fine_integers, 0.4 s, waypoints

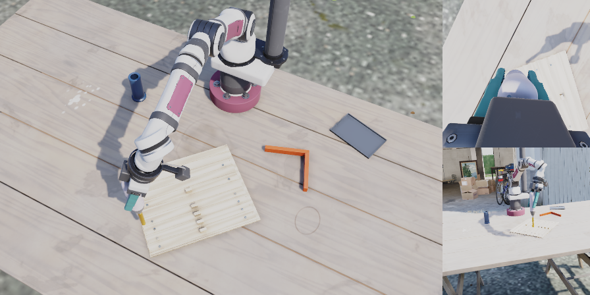R 558 4 214, 13 -32 -94, -92 -39 1, 36. Camera 862 392 1091, -49 -25 -83, -46 89 0
55762,430,21426,24248,-16125,4253,3580

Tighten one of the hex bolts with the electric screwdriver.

57249,5126,18791,24750,-15478,4365,2575
